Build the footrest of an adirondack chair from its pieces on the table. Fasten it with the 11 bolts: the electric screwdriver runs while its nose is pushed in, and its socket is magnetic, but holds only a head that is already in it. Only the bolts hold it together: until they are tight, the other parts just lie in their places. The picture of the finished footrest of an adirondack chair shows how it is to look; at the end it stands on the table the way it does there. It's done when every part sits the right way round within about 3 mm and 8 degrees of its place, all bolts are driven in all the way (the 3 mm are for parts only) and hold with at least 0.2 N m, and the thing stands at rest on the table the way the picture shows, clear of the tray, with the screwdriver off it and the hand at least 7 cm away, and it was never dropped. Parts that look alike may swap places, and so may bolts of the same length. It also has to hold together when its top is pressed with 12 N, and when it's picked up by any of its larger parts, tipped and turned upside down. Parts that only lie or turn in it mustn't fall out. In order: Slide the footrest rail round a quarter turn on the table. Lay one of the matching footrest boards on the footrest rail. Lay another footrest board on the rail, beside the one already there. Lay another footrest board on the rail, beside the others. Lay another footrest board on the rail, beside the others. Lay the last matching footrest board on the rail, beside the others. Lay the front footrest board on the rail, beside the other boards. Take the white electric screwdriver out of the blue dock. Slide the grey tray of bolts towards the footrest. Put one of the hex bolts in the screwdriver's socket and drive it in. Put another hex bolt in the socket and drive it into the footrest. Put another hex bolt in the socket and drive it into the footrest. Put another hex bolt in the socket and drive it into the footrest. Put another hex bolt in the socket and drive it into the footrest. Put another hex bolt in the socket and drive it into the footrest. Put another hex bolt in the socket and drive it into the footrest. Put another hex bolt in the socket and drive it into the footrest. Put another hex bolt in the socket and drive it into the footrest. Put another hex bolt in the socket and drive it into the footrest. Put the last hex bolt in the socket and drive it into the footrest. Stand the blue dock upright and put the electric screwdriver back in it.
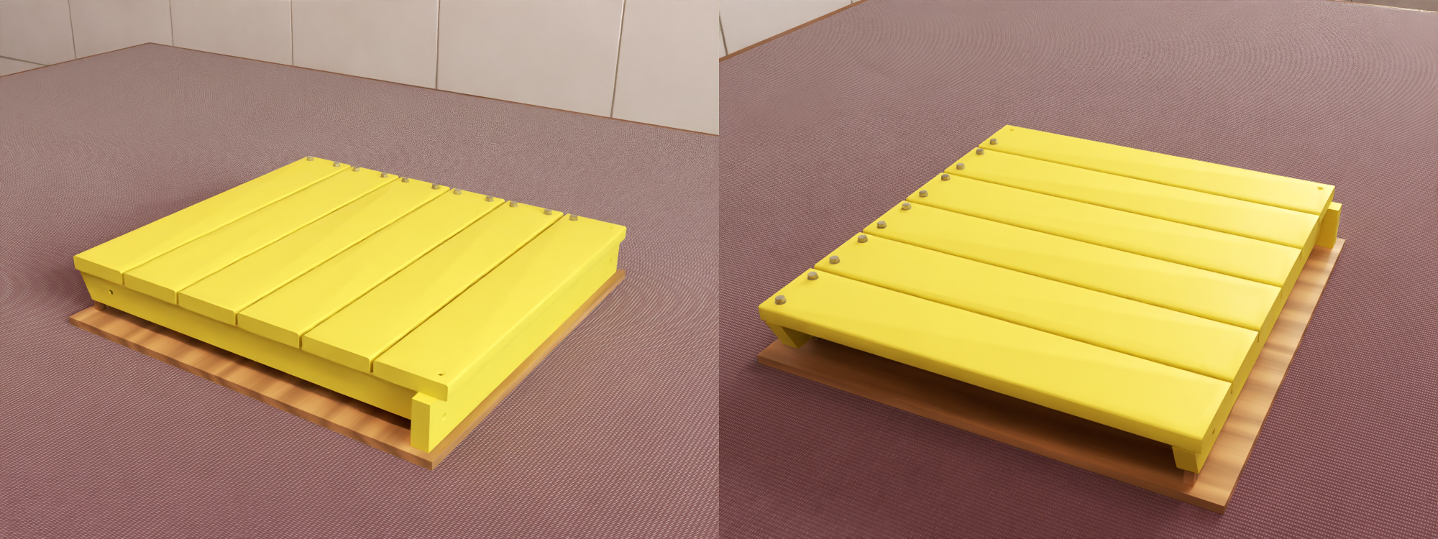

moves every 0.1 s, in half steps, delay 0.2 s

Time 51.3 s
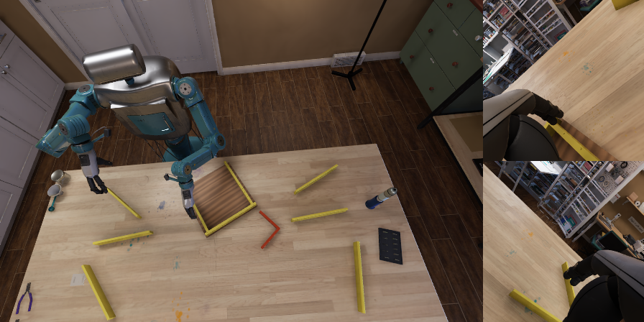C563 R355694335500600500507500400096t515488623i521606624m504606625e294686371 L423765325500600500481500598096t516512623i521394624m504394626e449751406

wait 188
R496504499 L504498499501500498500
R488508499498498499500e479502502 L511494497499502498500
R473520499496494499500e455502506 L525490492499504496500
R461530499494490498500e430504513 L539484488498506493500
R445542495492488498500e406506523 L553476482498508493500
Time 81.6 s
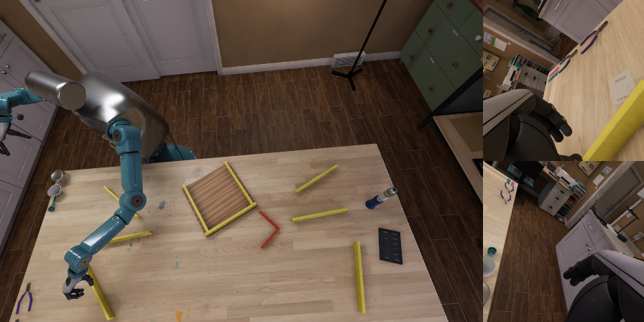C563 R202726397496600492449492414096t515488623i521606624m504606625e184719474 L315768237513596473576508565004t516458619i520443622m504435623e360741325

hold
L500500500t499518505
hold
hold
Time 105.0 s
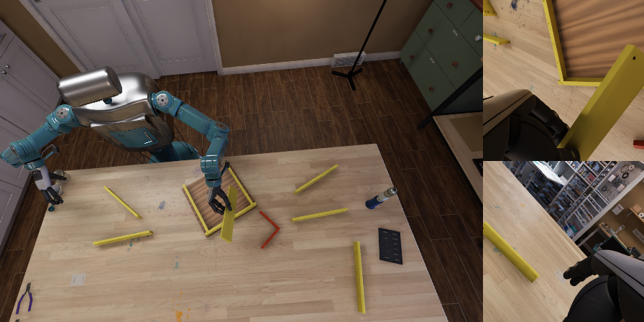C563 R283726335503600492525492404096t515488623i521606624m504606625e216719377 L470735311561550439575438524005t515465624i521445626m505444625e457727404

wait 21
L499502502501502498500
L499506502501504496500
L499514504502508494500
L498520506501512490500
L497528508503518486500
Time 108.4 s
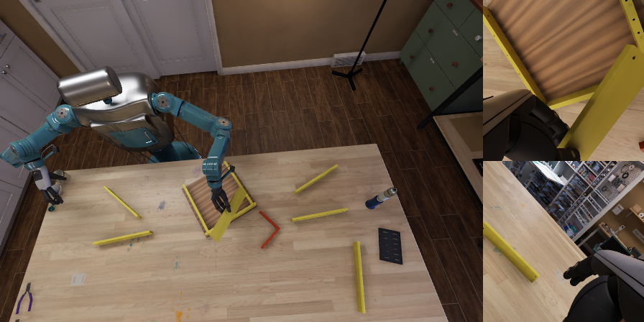C563 R283726335503600492525492404096t515488623i521606624m504606625e216719377 L468750314549540423558419495005t515465624i521445626m505444625e460731415

L497540508505526480500
L497540508505526480500
L499540508505526479500
L499540510505526479500
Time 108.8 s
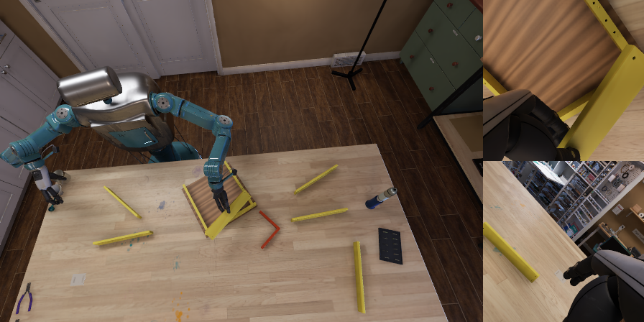C563 R283726335503600492525492404096t515488623i521606624m504606625e216719377 L467758316539537415543412482005t515465624i521445626m505444625e461732419

L499538510505526480500
L499536510503522484500
L499528508503518486500
L499518504501514490500
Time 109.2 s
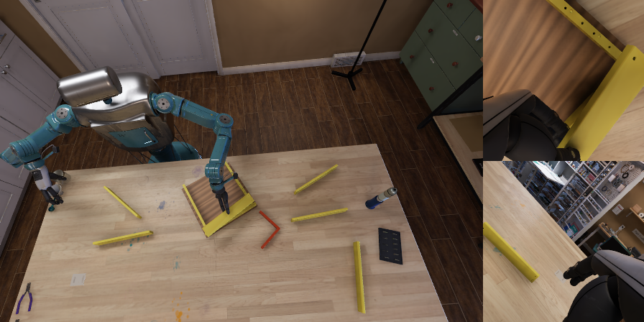C563 R283726335503600492525492404096t515488623i521606624m504606625e216719377 L466767317528535410526407472005t515465624i521445626m505444625e462733422

L499512502503508492500
L499506502501504496500
hold
hold
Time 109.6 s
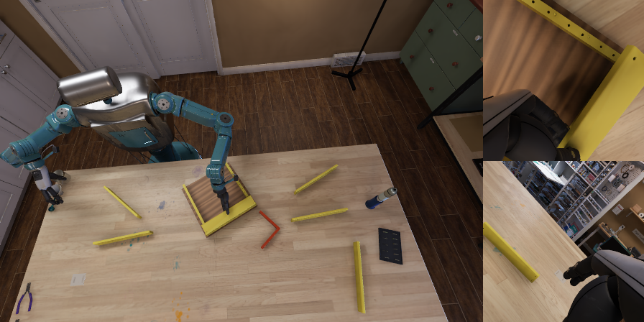C563 R283726335503600492525492404096t515488623i521606624m504606625e216719377 L466771318522535409517407469005t515465624i521445626m505444625e462733423

hold
hold
hold
hold
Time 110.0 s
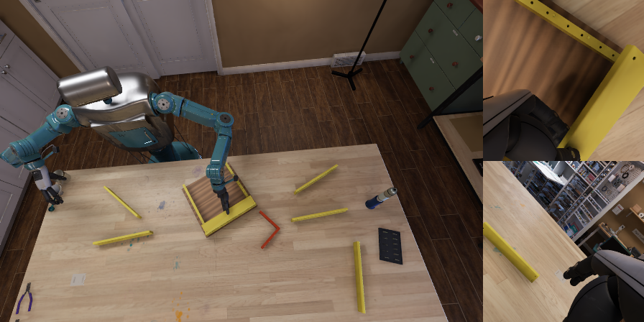C563 R283726335503600492525492404096t515488623i521606624m504606625e216719377 L466771318522534409516406469005t515465624i521445626m505444625e462733423

hold
hold
hold
L500500500
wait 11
Li500514494
hold
hold
Li498512495
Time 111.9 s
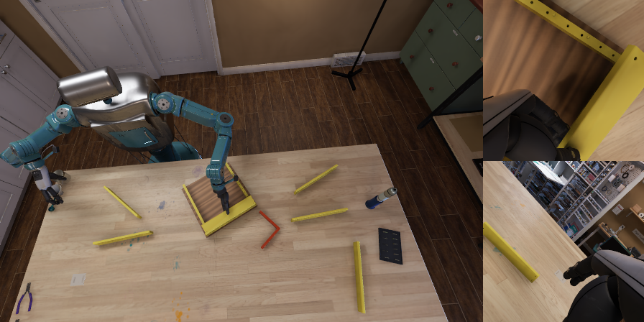C563 R283726335503600492525492404096t515488623i521606624m504606625e216719377 L466771318522534409516406469005t515465624i522446626m505444625e462733423

hold
hold
hold
Lt503483494
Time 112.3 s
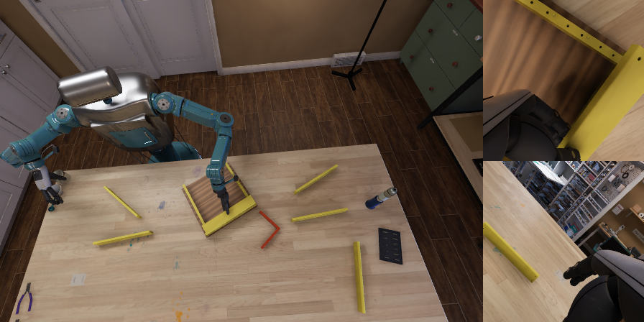C563 R283726335503600492525492404096t515488623i521606624m504606625e216719377 L466771318522534409516406469005t515465624i522446626m505444626e462733423

hold
hold
hold
hold
hold
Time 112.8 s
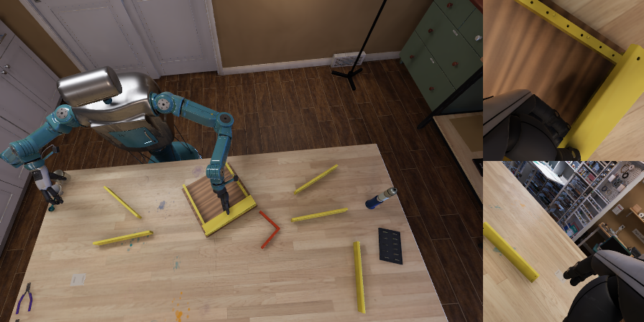C563 R283726335503600492525492404096t515488623i521606624m504606625e216719377 L466771318522534409516406469005t516465624i522446626m505444625e462733423

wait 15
L500502500
L501508498t503482494
L501516498
L502522501i498513495
L502520501
L502518501m500506497
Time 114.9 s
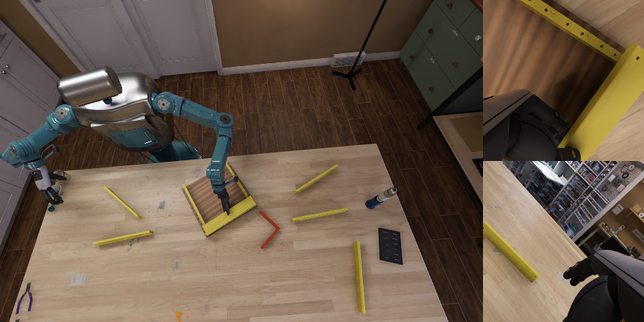C563 R283726335503600492525492404096t515488623i521606624m504606625e216719377 L466774318522534409517406469005t516465624i522445626m505444626e462734423

L500514500t503483494i498514494
L500512500
L499510502
L499510502
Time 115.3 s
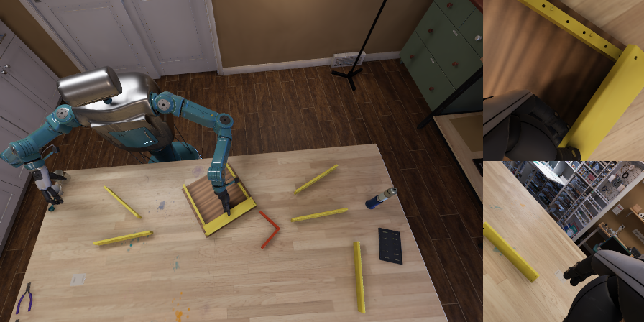C563 R283726335503600492525492404096t515488623i521606624m504606625e216719377 L466777318522534409516406469005t516465624i522445626m504444625e461736423

L499510504502500501500
L499512502
L499512502
hold
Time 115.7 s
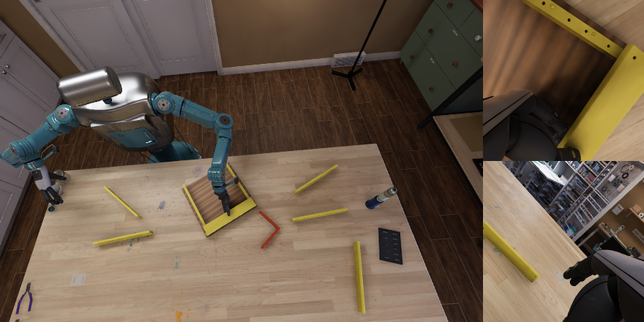C563 R283726335503600492525492404096t515488623i521606624m504606625e216719377 L466779318522534409516406469005t515465624i522446626m504444626e461736423

L501508503
hold
hold
hold
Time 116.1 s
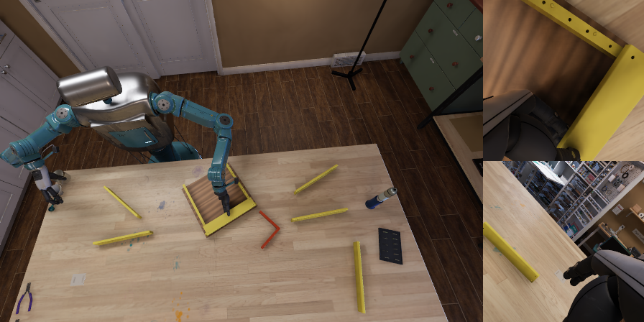C563 R283726335503600492525492404096t515488623i521606624m504606625e216719377 L466779318522534408516406469006t515465624i522446626m504444626e461736423

hold
hold
hold
hold
Lt505483494
hold
hold
Lm500507496
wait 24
Lt506482494
hold
hold
hold
hold
hold
hold
Lm500508496
hold
hold
Lm501507496
hold
hold
Lt504488497i499509497m500505498
Lt501497499i500502499m500501499
L501504503t500501500i500499500m500499500
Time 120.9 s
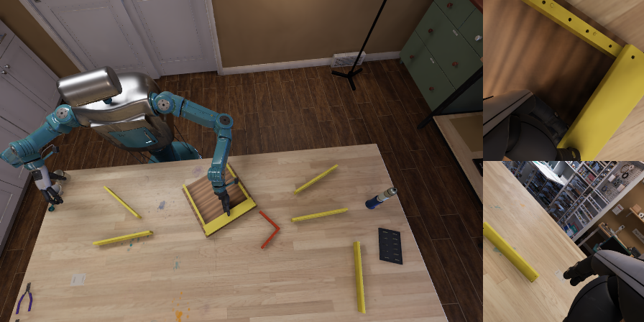C563 R283726335503600492525492404096t515488623i521606624m504606625e216719377 L466779318522534409516406469006t515466624i522445626m504444626e461736423

L500500500t500501500i500499500m500499500
Lt501501500i500498500m500498500
Lt501502500i500498500m500498500
L499500502t500505500i500492499m500494499
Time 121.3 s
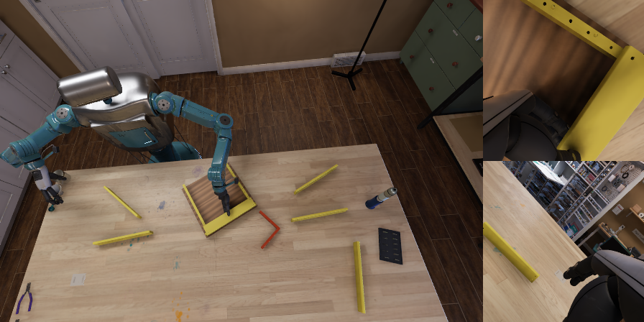C563 R283726335503600492525492404096t515488623i521606624m504606625e216719377 L466779318522535409517407468010t515468624i522443626m504441626e461736423

L498500506i499493499m500496499
L493500513t500501500i499496500
L488498521t500498500
L482492528t500502500i500496500m500494500
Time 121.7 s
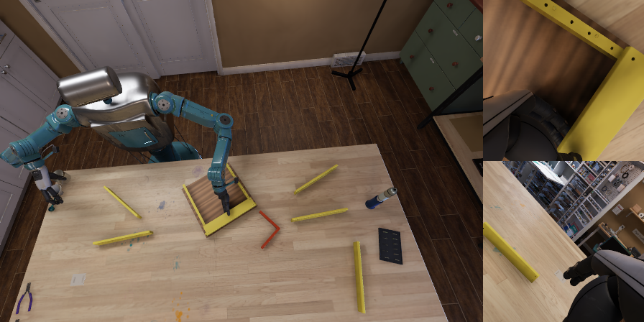C563 R283726335503600492525492404096t515488623i521606624m504606625e216719377 L465779320522535409517407468020t515472624i521436625m504437625e462736424

L478476533t500509500i500490499m500488500
L477458534t500512500i500488499m500487500
L479438535i500491500m500492500
L482426534t500505500
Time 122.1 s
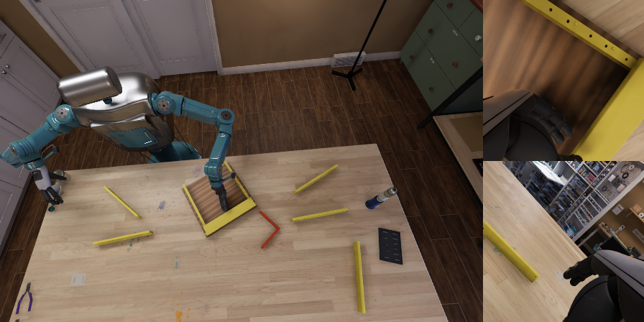C563 R283726335503600492525492404096t515488623i521606624m504606625e216719377 L461773327522535409517407468040t515480624i521426625m504425625e465731430

L484422526
L489432519
L493450513
L495470509
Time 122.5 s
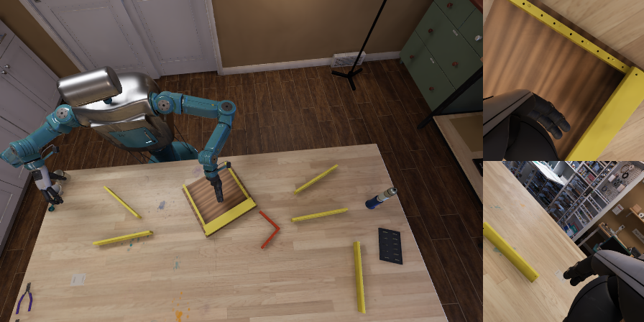C563 R283726335503600492525492404096t515488623i521606624m504606625e216719377 L458759332522535409517407468045t515483624i521423625m504423625e467722434

L497486503
hold
hold
hold
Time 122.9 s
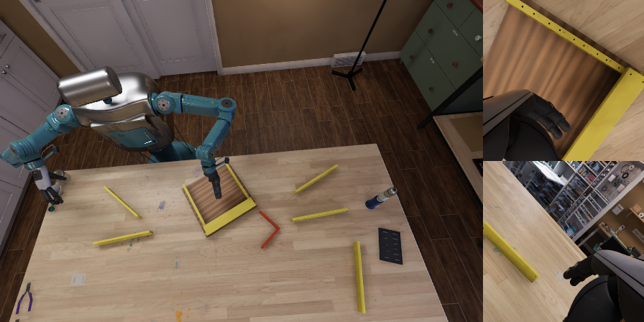C563 R283726335503600492525492404096t515488623i521606624m504606625e216719377 L457755333522535409517407468045t515483624i521423625m504423625e467721435

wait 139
Rt500501500i500499500m500498500
R506502496t500507501i500493501m500493500
R512506489t500511501i500488501m500488500
R524514481t500515501i500486501m500488500
R533520471500502500500t500513500i500488500m500488500
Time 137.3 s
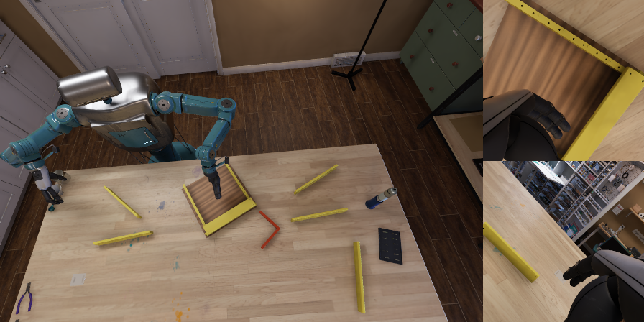C563 R284726334503600492525492404093t515493624i521600625m504601625e217720376 L457755333522535409517407468045t515483624i521423625m504423625e467721435

R548528460t500512500i500489500m500488500
R560534449500502500500t500513500i500490500m500488500
R566540445500502500500t500513500i500489500m500488500
R569542444t500511500i500488500m500488500
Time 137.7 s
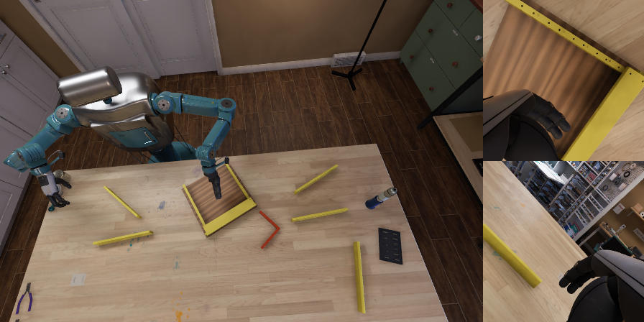C563 R292731327503600493524492403060t515509624i521584626m504585625e226724368 L457755333522535409517407468045t515483624i521423625m504423625e467721435

R569542442497502501500t500509500i500489500m500489500
R571542442497504501500t500502500i500494500m500495500
R571540442t500503500i500497500m500496500
R569542444498502499500t500501499i500497499m500499499
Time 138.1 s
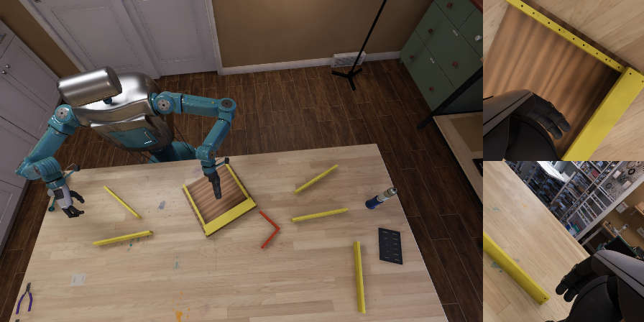C563 R306740315502600493523493403033t515522625i521570626m504571625e240728360 L457755333522535409517407468045t515483624i521423625m504423625e467721435

R569542444498502499500t500508498i500494498m500497499
R569544444498502499500t501514497i500491498m500495499
R564544446498502499500t501514497i500492498m500495499
R556546450498502499500t500495502i500505502m500502501
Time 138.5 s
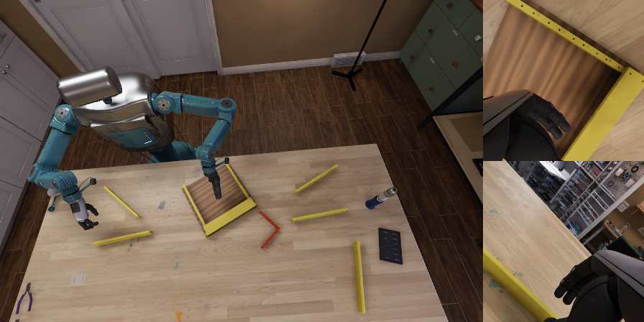C563 R321748303501600493521493402024t515527623i521564624m504568625e254731356 L457755333522535409517407468045t515483624i521423625m504423625e467721435

R546548459i500508502e544508494
R534548470
R522544480
R510542491i500501500
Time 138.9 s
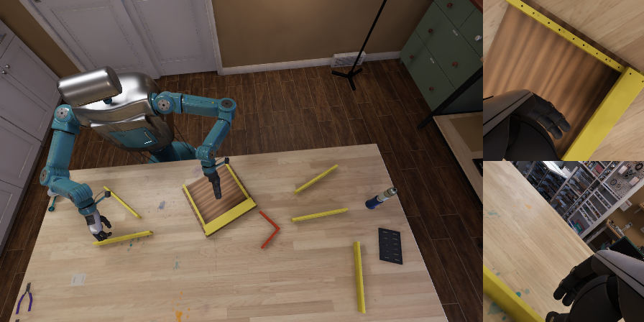C563 R332758294501600493520493402025t515527624i521567625m504568625e265733354 L457755333522535409517407468045t515483624i521423625m504423625e467721435

R504532495
R501522498
R499510497
R498504499500502500500
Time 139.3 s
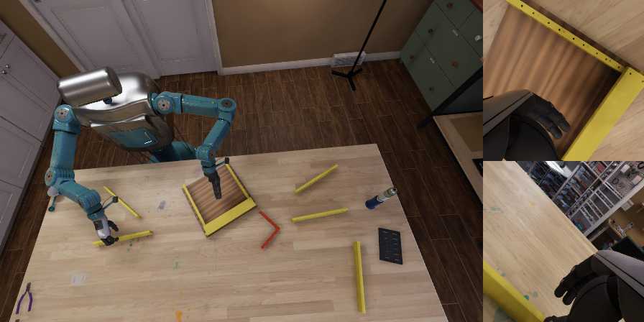C563 R334766292501600492520492402028t515525625i521568625m504568625e266736355 L457755333522535409517407468045t515483624i521423625m504423625e467721435

hold
hold
hold
hold
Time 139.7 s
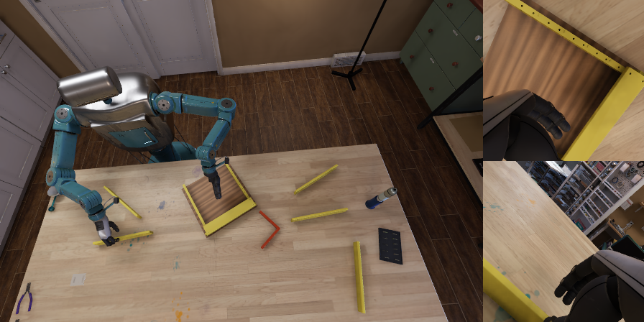C563 R334767292501600492519492402028t515525625i521568625m504568625e266736355 L457755333522535409517407468045t515483624i521423625m504423625e467721435

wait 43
R501502498
R501508498
R501518498
R501528496
R503536497
R503538497
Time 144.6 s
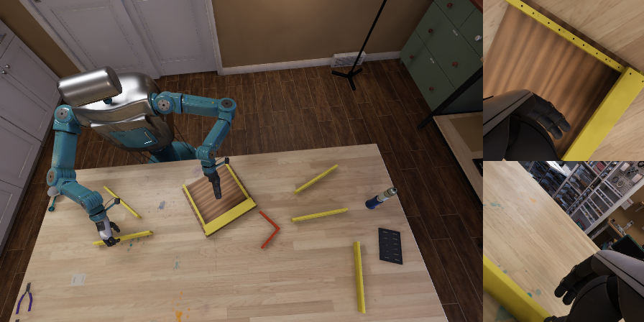C563 R334770291501600492519492402028t515525625i521568625m504568625e267738356 L457755333522535409517407468045t515483624i521423625m504423625e467721435

R501538496
R501534498
R501526498
R501516498
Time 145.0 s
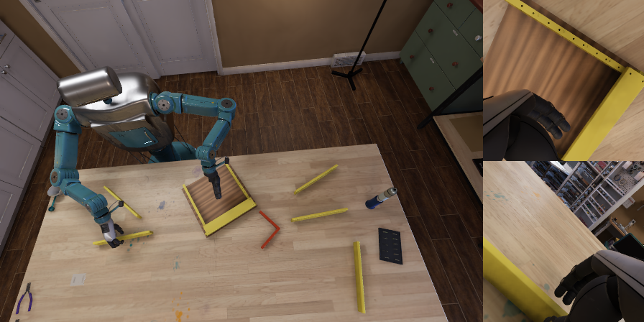C563 R335778291501600492519492402028t515525625i521568625m504568625e267741357 L457755333522535409517407468045t515483624i521423625m504423625e467721435

hold
R500502500
Rt500504500i500498500m500498500
Rt500507500i500495500m500495500
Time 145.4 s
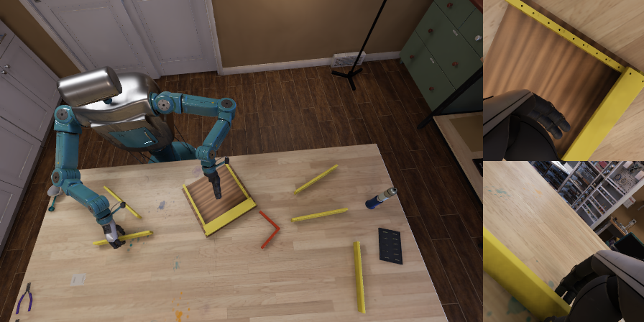C563 R335780290501600492519492402028t515525625i521568625m504568625e268742357 L457755333522535409517407468045t515483624i521423625m504423625e467721435

Ri500495500m500495500
Rt500506500i500495500m500495500
Rt500505500i500495500m500495500
Rt500505500i500495500m500495500
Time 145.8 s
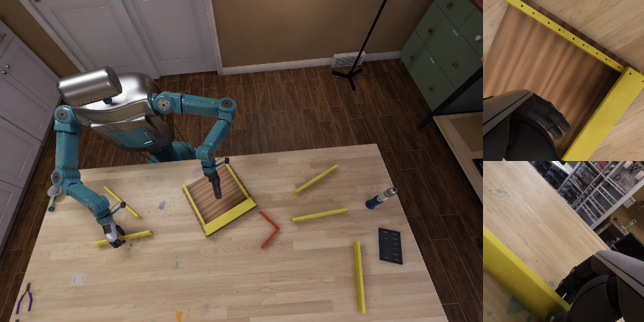C563 R335780290501600492519492402014t515533625i521562626m504562625e268742357 L457755333522535409517407468045t515483624i521423625m504423625e467721435

Rt500506500i500494500m500495500
Ri500494500m500495500
Rt500505498i500497499m500499499
Rt501512495i499494497m500497498
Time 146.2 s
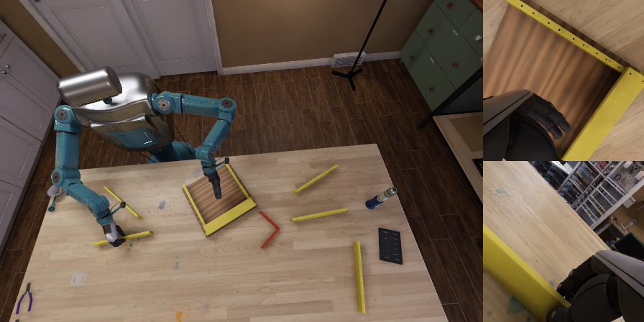C563 R335780290501600492519492402007t515535626i521557626m504558626e268742357 L457755333522535409517407468045t515483624i521423625m504423625e467721435

Rt502519492i499491495m500496497
Rt502520492i499489495m500494497
hold
Rt501518494i500488496
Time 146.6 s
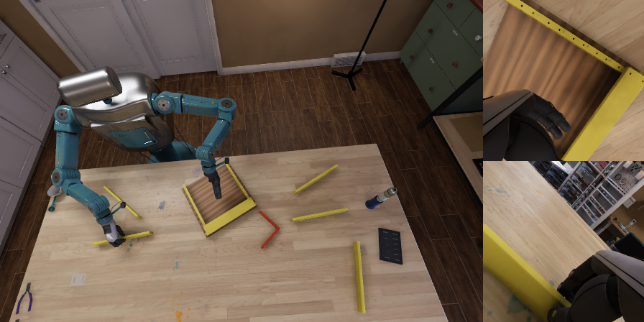C563 R335780290501600492519492402005t516538624i521558625m504558625e268742357 L457755333522535409517407468045t515483624i521423625m504423625e467721435

hold
hold
hold
hold
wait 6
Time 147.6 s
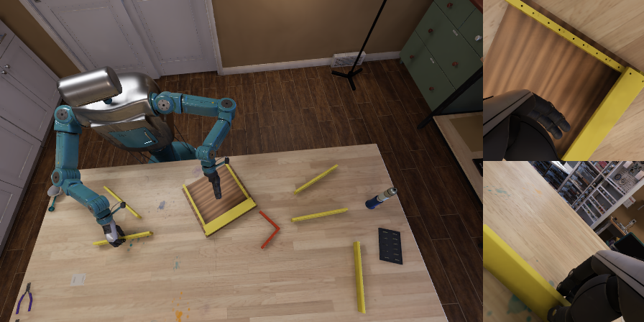C563 R335780290501600492519492402005t516537625i522558625m504558625e268742357 L457755333522535409517407468045t515483624i521423625m504423625e467721435

Rt502518493
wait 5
R500494500
R500486500
R500470500t501518493e494482494
R500458500 L499500502t500496500i500502500m500502500
R500446500501498498500 L495498502501502503500t500494500i500505500m500504500
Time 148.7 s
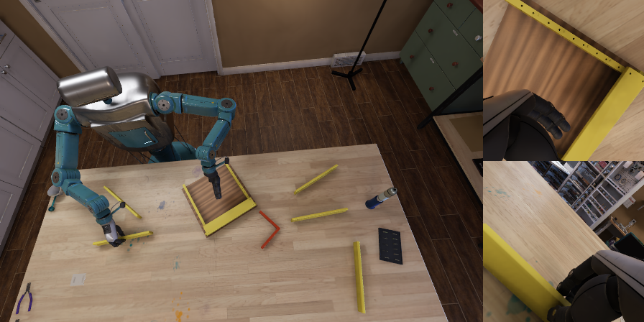C563 R335779290501600492519492402005t516537625i522558625m504558625e267741357 L457755333522535409517407468045t515483624i521423625m504423625e467721435

R500442500501498496500i498488495 L489496502502502507500t500494500m500504500
R499442502503498491500 L477490500502504511500t500495500i500505500m500504500
R500448506507496487500 L464488500503508516500i500504500m500504500
R499458510509494482500 L451484502505512523500t500499500i500501500m500500501
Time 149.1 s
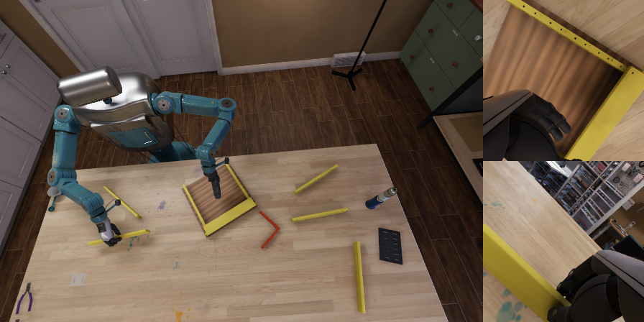C563 R335766291505600493520492402005t515537624i520558625m504558625e266736355 L454754334519537409520408467033t515477624i521429625m504428625e467721435

R498466512511494474500 L442480503505512527500t500493499i500504499m500502500
R497474514514492471500 L436478501506514530500t501487497i500508498m500504499
R500476513515490469500 L432482501508516532500t501484496i500511498m500506498
R501478515513490469500 L432480500508516532500t500505501i500497501m500501500
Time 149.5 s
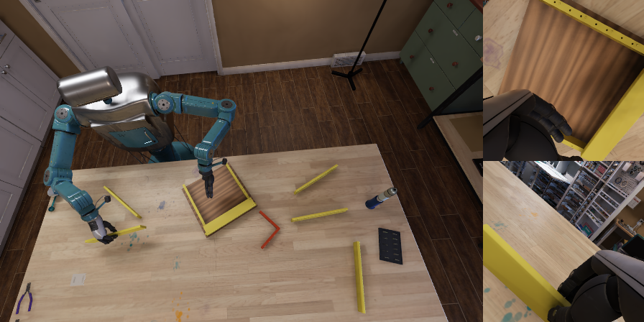C563 R335759293519598500523496403005t515537624i520558625m504558625e261736356 L444751334506541409532413462026t515472624i521433625m504430625e467722432

R501478515514492467500e473510512 L432478500506514532500
R500480517516492467500 L430476499506514532500m500498501
R498480516516492467500 L432478501506516532500
R499482515514490467500 L432482501508516532500
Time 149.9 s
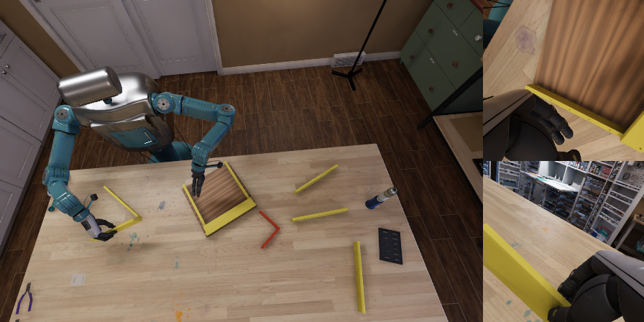C563 R336754296541591512529500404005t515537624i520558625m504558625e256738358 L429747334486545412546424454024t516472624i521433625m504432625e465726427

R500480513514490467500 L432482501508514532500
R501480515513490469500 L432480501506514532500
R501482515515492469500 L434480502506516532500
R501482515516492467500 L435480503505516534500
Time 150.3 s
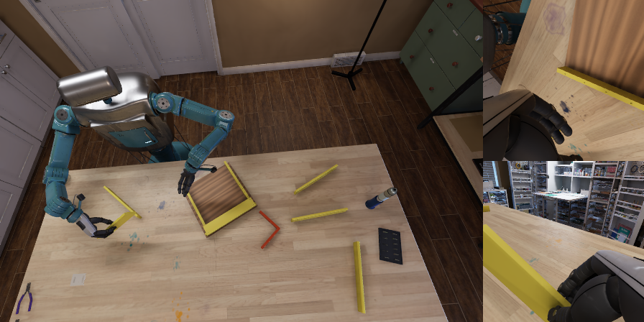C563 R337750300560577524536502407005t515537624i520558625m504558625e253742361 L413743335467544417557439445027t515474624i521432625m504432625e462731421

R503482516516490467500 L435480503507516534500
R503482516514490467500 L434482500508514532500
R501482515514492467500 L430482499506514532500
R501484515515492469500 L430482499506514532500e475528468
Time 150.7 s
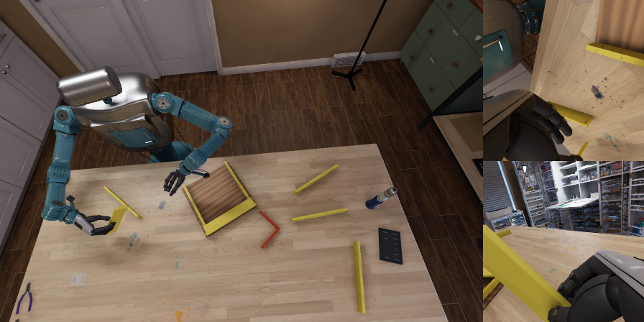C563 R338745304573558536543503410005t515537624i520558625m504558625e253747363 L399738335448538424563456435027t515474624i521432625m504432625e458737414

R501484515515490469500 L430482499506516532500
R504482514514490467500 L432482500506516532500
R503482516514490467500 L432480500506514532500
R504482518515492469500 L434482496506512530500
